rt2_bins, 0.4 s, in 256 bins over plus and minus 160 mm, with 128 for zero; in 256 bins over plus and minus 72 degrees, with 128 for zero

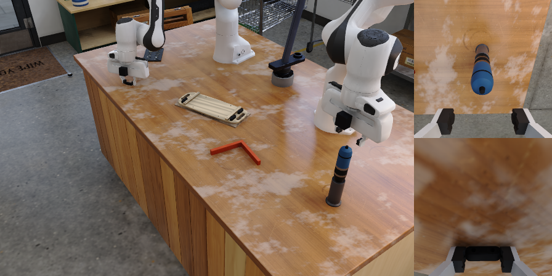R 594 -392 15, 12 9 -99, -58 82 0, 36. L 381 660 263, 0 1 -100, 1 100 1, 62. Camera 1173 1180 917, -43 -67 -60, -84 55 -2

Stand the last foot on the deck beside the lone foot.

0 131 130 129 113 149 126 255 128 128 128 128 128 128 57
